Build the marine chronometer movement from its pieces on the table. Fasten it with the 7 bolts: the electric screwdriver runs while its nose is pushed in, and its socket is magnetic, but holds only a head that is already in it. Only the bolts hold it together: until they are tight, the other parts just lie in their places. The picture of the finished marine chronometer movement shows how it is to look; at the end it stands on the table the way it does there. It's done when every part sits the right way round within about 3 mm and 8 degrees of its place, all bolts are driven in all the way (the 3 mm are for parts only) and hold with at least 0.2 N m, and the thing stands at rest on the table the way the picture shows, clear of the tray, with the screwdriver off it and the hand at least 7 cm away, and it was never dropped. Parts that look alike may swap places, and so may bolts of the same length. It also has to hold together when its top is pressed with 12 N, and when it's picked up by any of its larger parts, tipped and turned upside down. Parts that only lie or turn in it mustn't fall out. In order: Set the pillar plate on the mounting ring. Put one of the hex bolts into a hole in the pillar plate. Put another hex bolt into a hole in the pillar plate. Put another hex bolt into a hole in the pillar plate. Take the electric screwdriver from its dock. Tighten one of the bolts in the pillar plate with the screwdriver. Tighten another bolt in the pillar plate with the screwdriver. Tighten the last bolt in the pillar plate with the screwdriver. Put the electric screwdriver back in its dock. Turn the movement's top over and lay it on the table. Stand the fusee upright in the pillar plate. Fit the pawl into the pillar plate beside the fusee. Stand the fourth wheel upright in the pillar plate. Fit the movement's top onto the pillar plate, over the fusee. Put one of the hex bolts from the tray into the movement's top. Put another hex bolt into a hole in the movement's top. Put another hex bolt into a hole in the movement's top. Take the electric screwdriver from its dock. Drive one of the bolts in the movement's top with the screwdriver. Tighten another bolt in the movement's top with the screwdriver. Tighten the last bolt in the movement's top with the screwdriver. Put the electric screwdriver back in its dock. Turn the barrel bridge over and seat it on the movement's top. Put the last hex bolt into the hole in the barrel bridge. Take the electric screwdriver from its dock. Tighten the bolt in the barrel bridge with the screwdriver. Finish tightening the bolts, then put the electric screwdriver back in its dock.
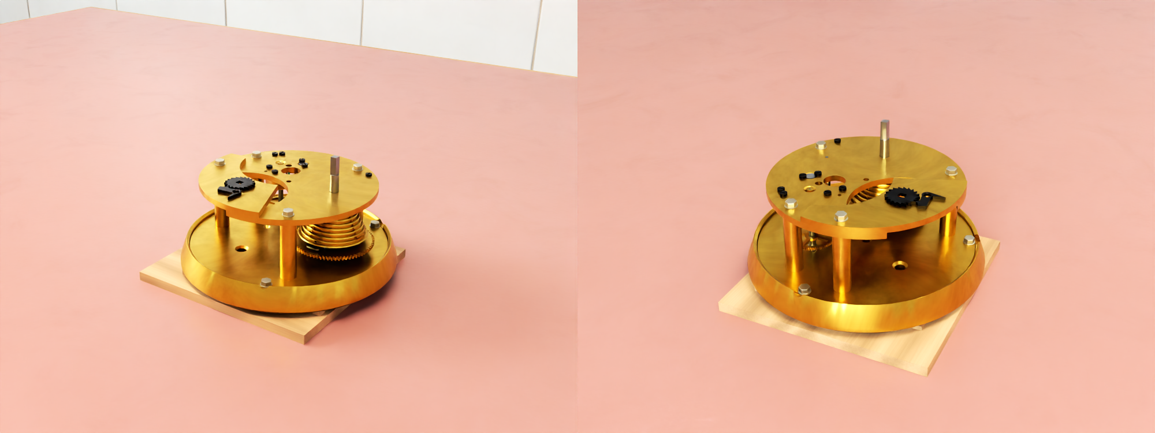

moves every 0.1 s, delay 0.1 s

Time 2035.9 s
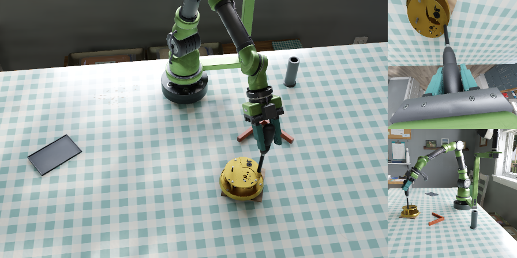C550 R551751446523582447592500539039e502675539

hold
hold
hold
hold
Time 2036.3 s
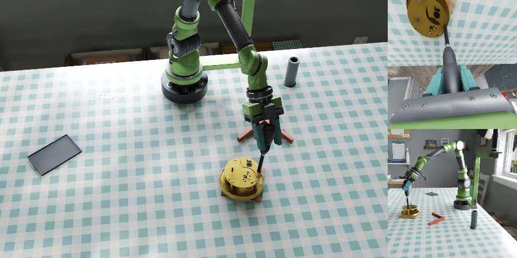C550 R551751446523582447592500539039e502675539

hold
hold
hold
hold
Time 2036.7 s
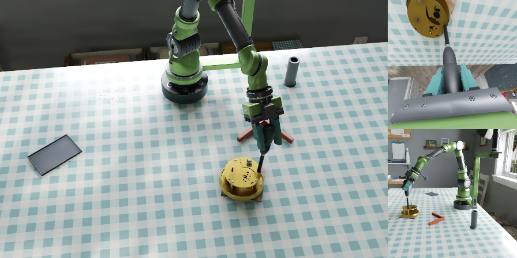C550 R551751446522582447592500539039e502675539

hold
hold
hold
hold
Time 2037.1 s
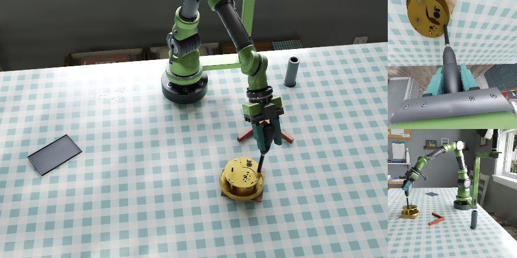C550 R551751446522582447592500539039e502675539

hold
hold
hold
R500498500
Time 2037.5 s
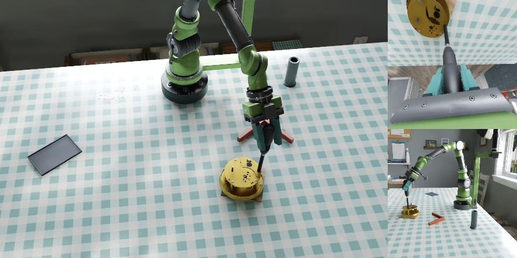C550 R551751446522582447592500539039e502675539

R500497500
hold
hold
hold
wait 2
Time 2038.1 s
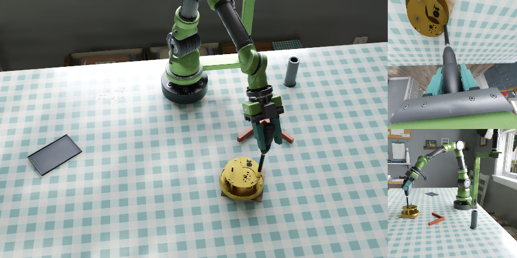C550 R551750446523581447592500539039e502675539

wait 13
R500498501
R500497501
R500497500
hold
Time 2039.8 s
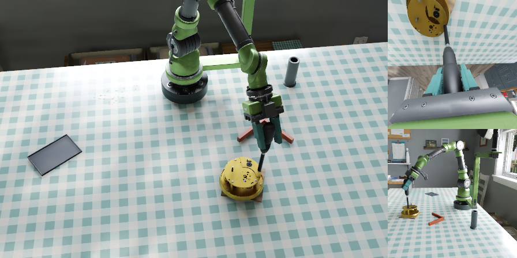C550 R551749446523582447592500539039e501674539

hold
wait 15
R500498500
hold
R501498500
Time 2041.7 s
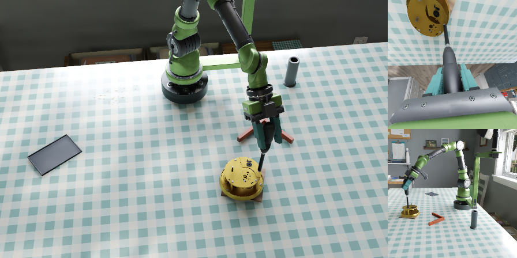C550 R551749446523582447592500539039e501675539

hold
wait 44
R500498500
R499497500
R498495501
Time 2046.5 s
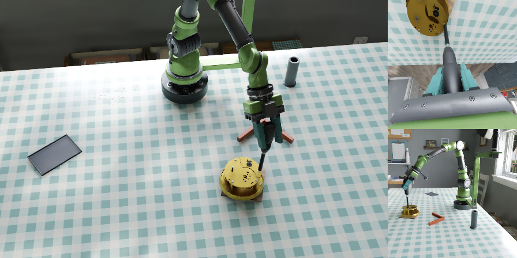C550 R551748446523582447592500539039e501674539

R496493503
R490492506
R483493510499501499500
R476495515499501498500
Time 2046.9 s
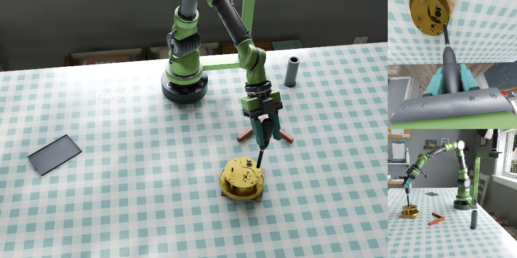C550 R549746447523581447592500539039e499674542

R471498518499501498500
R472500518499501499500
R476501516499501499500
R482501512
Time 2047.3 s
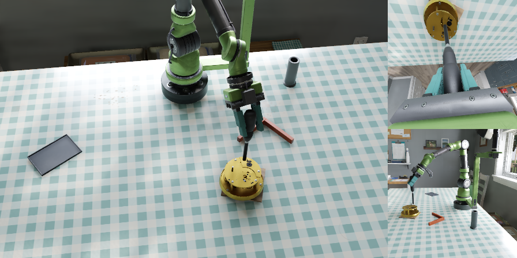C550 R537745455525579445592498538039e490672554

R488501507500501500500
R495500503
hold
R500499501
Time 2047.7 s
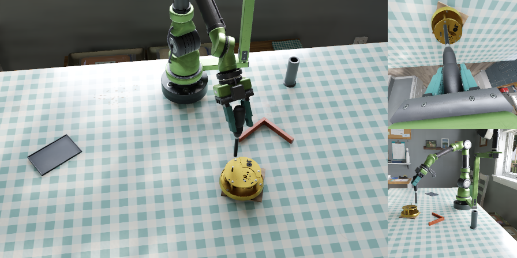C550 R532746458524579444593498537039e489672556

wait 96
R500500500
R500502500
R501504500
R501506500
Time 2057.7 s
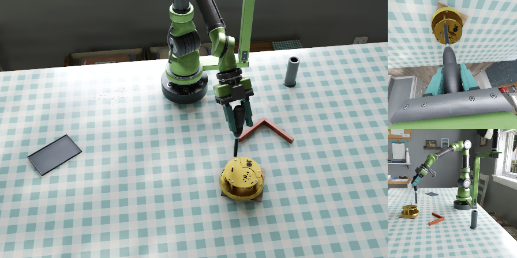C550 R532746458524579444593498537039e489672556

R501507500
R500507500
R500506500
R500505500
